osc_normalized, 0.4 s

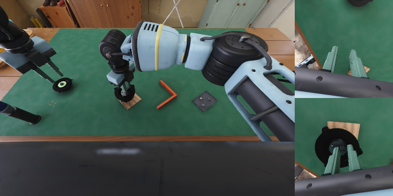R 491 100 95, -1 0 -100, 86 -50 -1, 17. L 469 353 195, 0 -1 -100, 87 -50 0, 27. Head 0 59. Camera 194 0 496, 51 0 -86, 0 -100 0

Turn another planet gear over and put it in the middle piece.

[-0.001, 0.003, 0.000, -0.002, -0.006, 0.001, 0.41, 0.000, 0.000, 0.000, 0.000, 0.000, 0.000, 0.50, 0.000, 0.000]
